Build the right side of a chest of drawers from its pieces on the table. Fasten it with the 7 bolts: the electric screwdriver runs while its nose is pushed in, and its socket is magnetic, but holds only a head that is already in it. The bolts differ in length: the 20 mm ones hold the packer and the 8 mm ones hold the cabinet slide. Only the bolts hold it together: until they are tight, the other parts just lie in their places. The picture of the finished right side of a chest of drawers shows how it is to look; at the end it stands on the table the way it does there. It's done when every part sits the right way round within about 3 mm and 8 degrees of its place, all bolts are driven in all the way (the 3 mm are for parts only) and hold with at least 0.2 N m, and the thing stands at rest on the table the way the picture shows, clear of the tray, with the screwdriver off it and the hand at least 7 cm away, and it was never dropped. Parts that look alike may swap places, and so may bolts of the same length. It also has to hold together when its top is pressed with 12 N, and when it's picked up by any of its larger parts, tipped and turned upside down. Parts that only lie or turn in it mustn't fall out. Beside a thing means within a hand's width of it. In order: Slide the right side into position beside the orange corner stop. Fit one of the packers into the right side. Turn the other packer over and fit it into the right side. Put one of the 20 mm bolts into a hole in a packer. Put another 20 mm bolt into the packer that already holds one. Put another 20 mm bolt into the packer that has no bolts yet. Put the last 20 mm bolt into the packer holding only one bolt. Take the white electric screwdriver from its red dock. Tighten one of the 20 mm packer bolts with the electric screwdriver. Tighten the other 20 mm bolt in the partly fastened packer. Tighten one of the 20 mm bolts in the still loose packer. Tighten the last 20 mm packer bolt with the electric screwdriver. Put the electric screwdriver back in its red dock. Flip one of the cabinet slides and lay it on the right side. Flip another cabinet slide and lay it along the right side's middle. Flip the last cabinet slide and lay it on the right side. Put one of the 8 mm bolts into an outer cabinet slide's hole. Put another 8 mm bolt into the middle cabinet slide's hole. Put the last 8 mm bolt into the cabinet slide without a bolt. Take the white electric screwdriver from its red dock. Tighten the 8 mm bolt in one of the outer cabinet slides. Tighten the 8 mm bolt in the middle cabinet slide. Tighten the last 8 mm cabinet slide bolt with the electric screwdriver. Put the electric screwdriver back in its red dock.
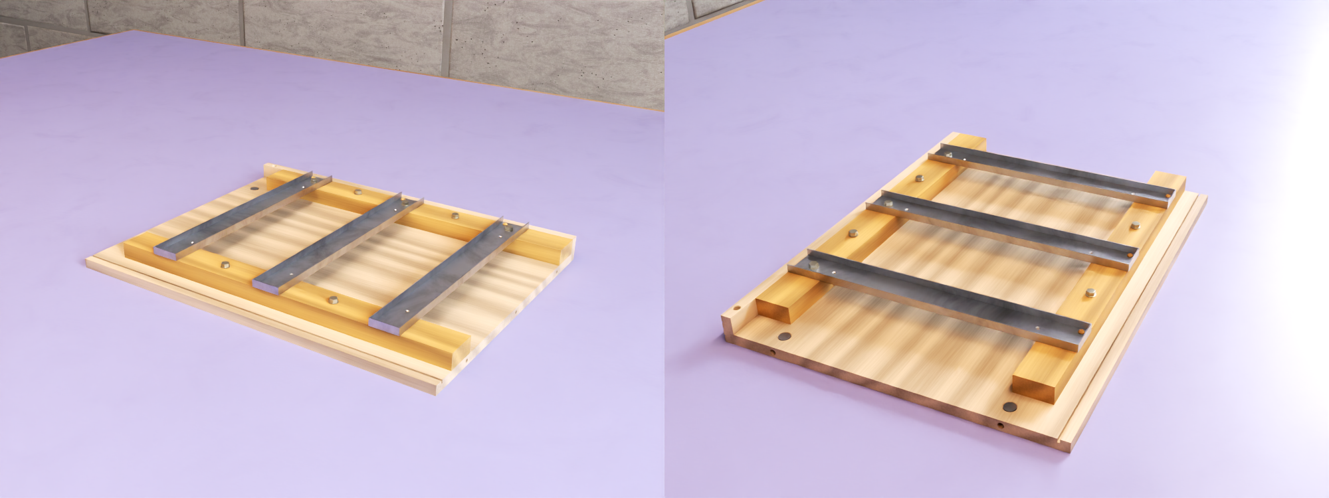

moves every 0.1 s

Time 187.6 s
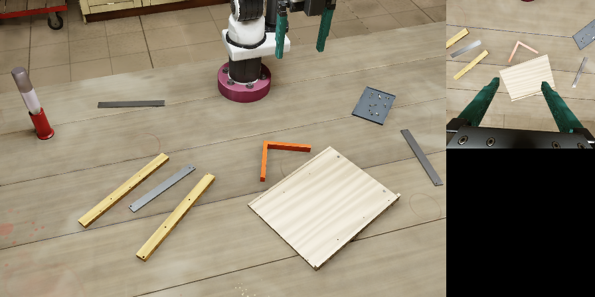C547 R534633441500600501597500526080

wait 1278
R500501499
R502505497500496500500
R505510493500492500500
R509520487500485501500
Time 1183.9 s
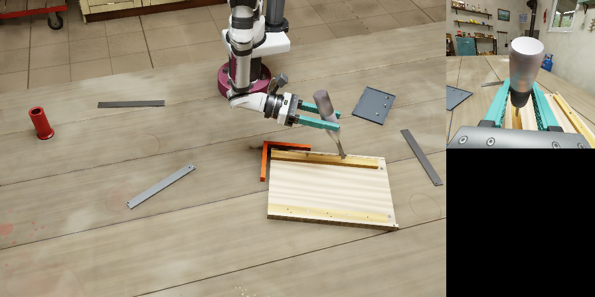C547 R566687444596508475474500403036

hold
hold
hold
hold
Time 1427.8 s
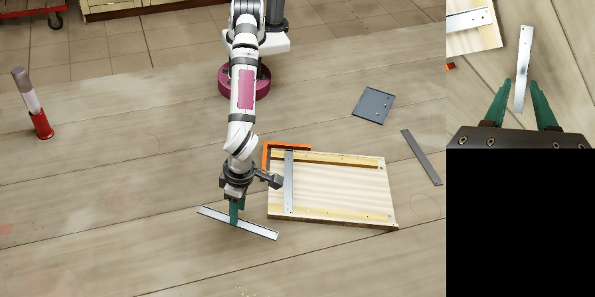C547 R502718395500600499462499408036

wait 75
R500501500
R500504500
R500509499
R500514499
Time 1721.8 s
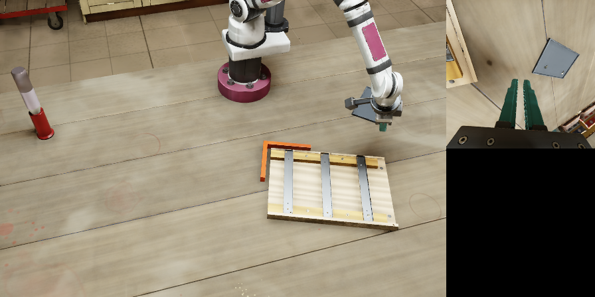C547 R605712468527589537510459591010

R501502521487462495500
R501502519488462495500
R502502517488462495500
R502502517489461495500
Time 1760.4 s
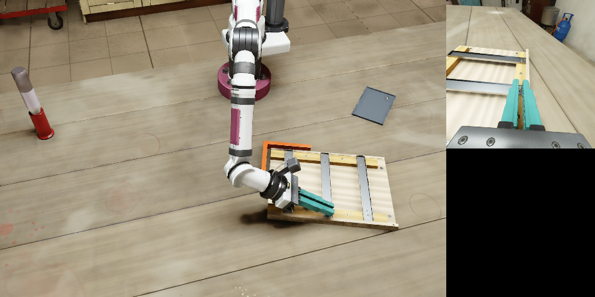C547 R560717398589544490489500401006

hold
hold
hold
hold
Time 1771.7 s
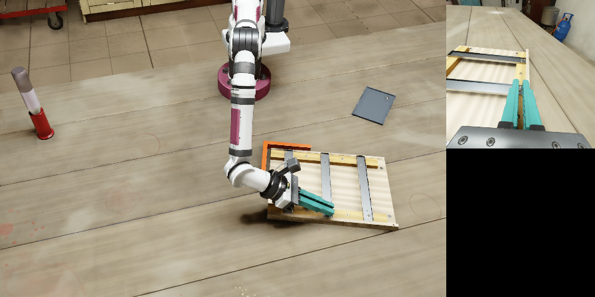C547 R560717398589544490489500401006

R497499501
R497498501
hold
hold
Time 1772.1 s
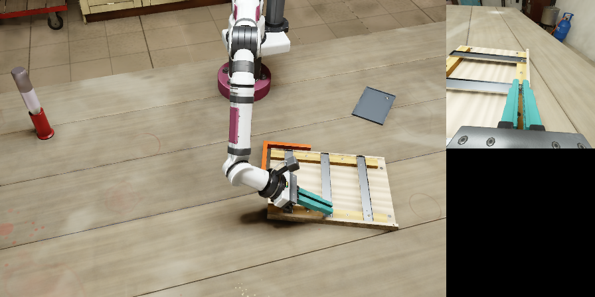C547 R559716399589545490489500401006

hold
hold
hold
hold
hold
hold
hold
hold
hold
hold
hold
hold
hold
hold
hold
hold
hold
hold
hold
hold
hold
hold
hold
R500500499
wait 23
R499500500
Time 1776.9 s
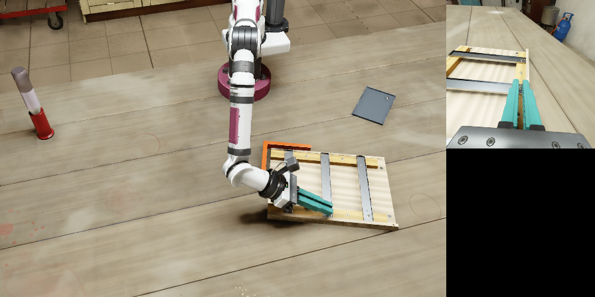C547 R559716398589545490489500401006

hold
hold
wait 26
R500502500
R500504500
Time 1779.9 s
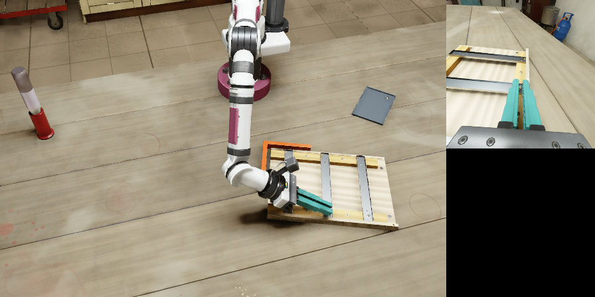C547 R559716398589545490489500401006

R500506500
hold
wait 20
R500501500500500500504
hold
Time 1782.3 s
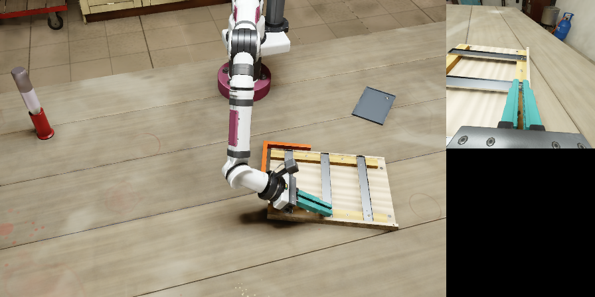C547 R559718398589544490489500401006

hold
hold
hold
hold
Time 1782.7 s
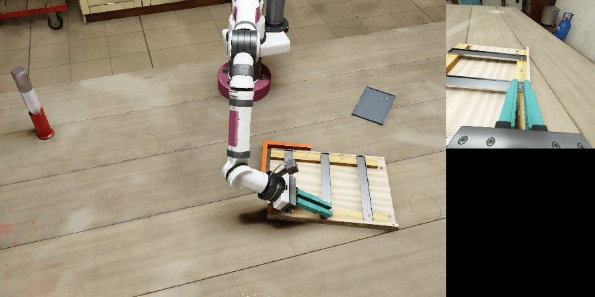C547 R559718399589544490489500401010

hold
hold
hold
hold
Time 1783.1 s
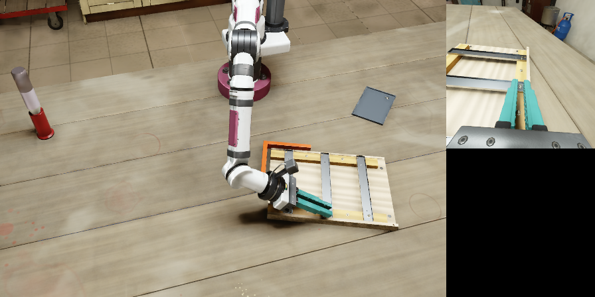C547 R559718399589544490489500401010

hold
hold
hold
hold
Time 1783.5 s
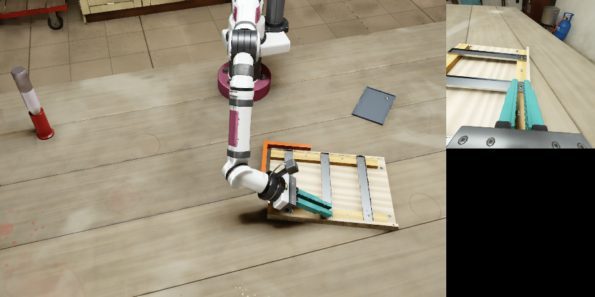C547 R559718399589544490489500401010

hold
hold
hold
hold
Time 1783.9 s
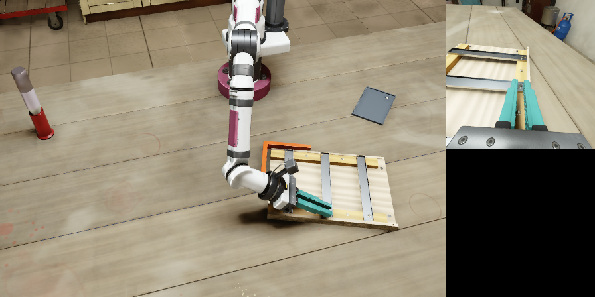C547 R559718399589544490489500401010

hold
hold
hold
hold
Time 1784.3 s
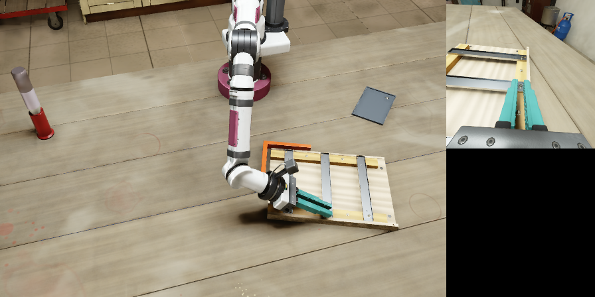C547 R559718399589544490489500401010

hold
hold
hold
hold
hold
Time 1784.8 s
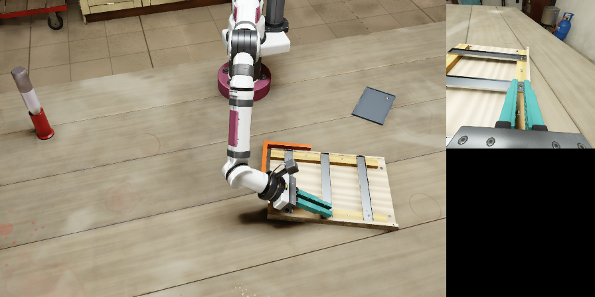C547 R559718399589544490489500401010

hold
hold
hold
hold
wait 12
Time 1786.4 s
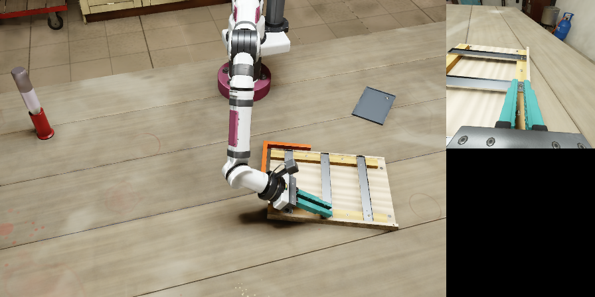C547 R559718399589544490489500401010

hold
hold
hold
hold
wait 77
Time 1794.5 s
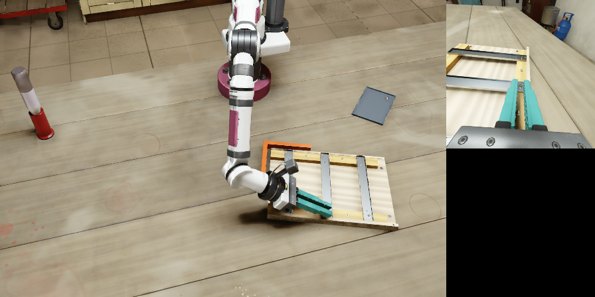C547 R559718399589544490489500401010

hold
hold
hold
hold
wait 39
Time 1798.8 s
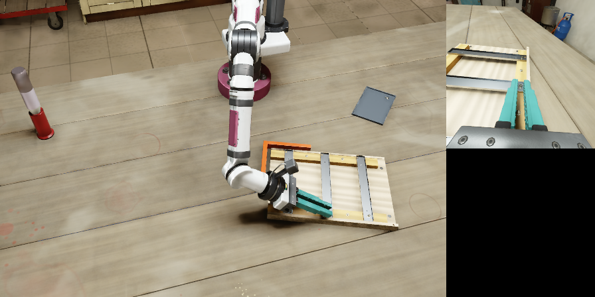C547 R559718399589544490489500401010

hold
hold
hold
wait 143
R499499500
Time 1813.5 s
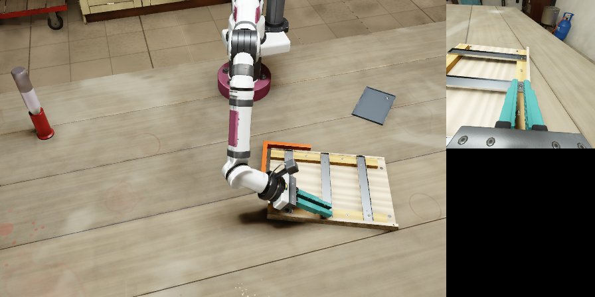C547 R559718399589544490489500401010

hold
R498497500
R497495500
R498492501499499501500
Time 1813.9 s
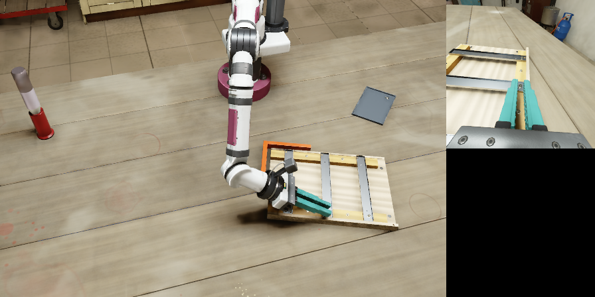C547 R558717399589544490489500401010

R501490504498497501500
R506490508496494502505
R511490512493491503500
R517491517490487504500
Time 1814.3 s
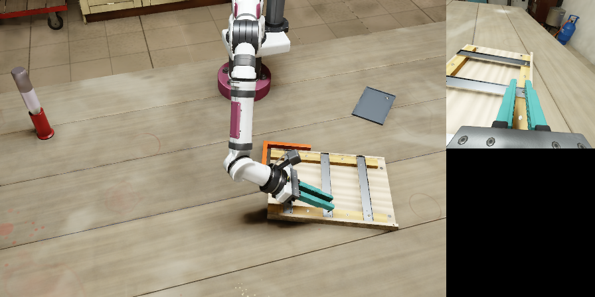C547 R560713401588547494496494400015

R523491522487482505497
R527492527484478506500
R530492532481474506500
R531492537479470505500
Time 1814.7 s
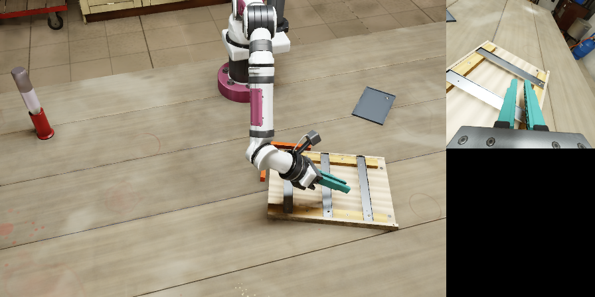C547 R571709412584554508526472408012

R531493540479468504500
R528495541478467504500
R525496542478466503500
R522496543479465501500
